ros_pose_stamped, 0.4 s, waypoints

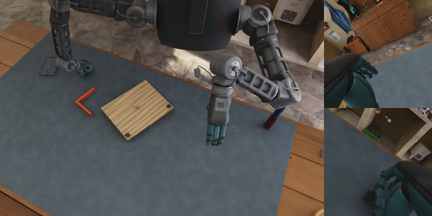R -5 -620 7, 0 0 -100, -91 41 0, 0, tips 18 43 103, 22 52 105, 7 43 67, -10 40 59. L 517 73 416, 0 0 -100, -100 0 0, 96, tips 15 12 123, 21 -106 124, 4 -106 125, -13 -107 122. Base. Camera 944 -47 1172, -54 -6 -84, -11 99 0
right_pose: {position: {x: -0.0047, y: -0.6201, z: 0.0067}, orientation: {x: -0.545, y: 0.839, z: 0.001, w: 0.001}}
right_gripper: {position: 0.0000}
right_thumb: {thumb_x: 0.0178, thumb_y: 0.0425, thumb_z: 0.1035}
right_index: {index_x: 0.0224, index_y: 0.0520, index_z: 0.1046}
right_middle: {middle_x: 0.0066, middle_y: 0.0433, middle_z: 0.0670}
right_ring: {ring_x: -0.0098, ring_y: 0.0405, ring_z: 0.0592}
left_pose: {position: {x: 0.5169, y: 0.0733, z: 0.4156}, orientation: {x: -0.708, y: 0.707, z: 0.001, w: 0.001}}
left_gripper: {position: 0.0960}
left_thumb: {thumb_x: 0.0151, thumb_y: 0.0120, thumb_z: 0.1231}
left_index: {index_x: 0.0211, index_y: -0.1057, index_z: 0.1242}
left_middle: {middle_x: 0.0040, middle_y: -0.1062, middle_z: 0.1253}
left_ring: {ring_x: -0.0125, ring_y: -0.1069, ring_z: 0.1215}
base: {forward: 0.0000, left: 0.0000, turn_left: 0.000}

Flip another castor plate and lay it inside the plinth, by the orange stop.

right_pose: {position: {x: -0.0031, y: -0.6164, z: 0.0028}, orientation: {x: -0.545, y: 0.839, z: 0.001, w: 0.001}}
right_thumb: {thumb_x: 0.0176, thumb_y: 0.0374, thumb_z: 0.1061}
right_index: {index_x: 0.0197, index_y: 0.0567, index_z: 0.1079}
right_middle: {middle_x: 0.0066, middle_y: 0.0434, middle_z: 0.0740}
right_ring: {ring_x: -0.0098, ring_y: 0.0400, ring_z: 0.0658}
left_pose: {position: {x: 0.5168, y: 0.0732, z: 0.4156}, orientation: {x: -0.708, y: 0.707, z: 0.001, w: 0.000}}
base: {forward: -0.0002, left: 0.0000, turn_left: 0.000}
